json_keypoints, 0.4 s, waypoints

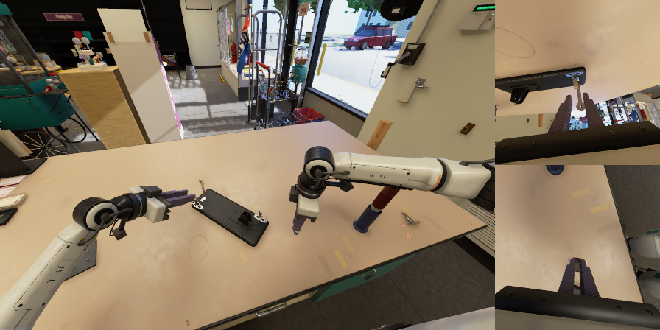R 397 -252 69, -1 0 -100, -87 49 1, 12. L 578 91 105, 55 -59 -59, 73 68 0, 28. Base. Head -14 40. Camera 153 -21 566, 75 -19 -64, -25 -97 0
{"right": {"points": [398.0, -252.1, 189.1, 411.0, -259.7, 69.0, 383.4, -244.3, 69.2]}, "left": {"points": [512.1, 162.1, 175.7, 595.4, 106.9, 105.1, 560.5, 74.5, 105.2]}, "base": [0.0, 0.0, 0.000], "head": [-0.250, 0.692]}

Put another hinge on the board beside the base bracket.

{"right": {"points": [404.2, -196.6, 196.6, 407.7, -205.3, 76.6, 399.1, -187.2, 76.7]}, "left": {"points": [512.0, 162.0, 175.8, 595.3, 106.8, 105.2, 560.4, 74.4, 105.4]}}
